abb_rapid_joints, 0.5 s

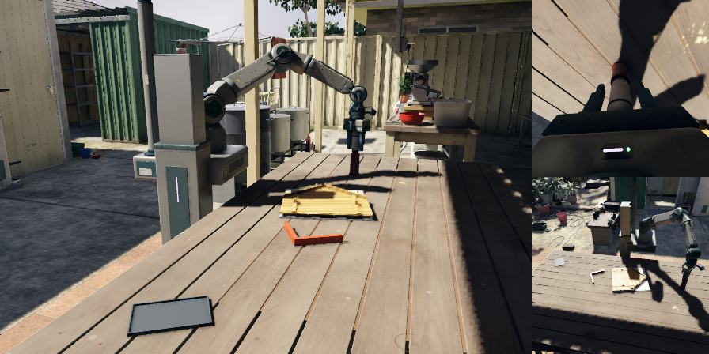R joints 39 57 -38 74 36 61 -42, 373 -541 122, 0 0 -100, -64 -77 0, 56. Torso joints 517. Base. Camera -1405 -669 451, 93 28 -25, 28 -96 -1
MoveAbsJ [39.1,56.8,-37.5,74.4,35.7,60.8,-41.7], vmax, fine, tool0;
g_MoveTo 56.0;
Set_torso [516.7];
Set_base [0.0,0.0,0.0];

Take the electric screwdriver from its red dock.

MoveAbsJ [39.2,56.9,-37.5,74.3,35.8,60.8,-41.2], vmax, fine, tool0;
g_MoveTo 2.5;
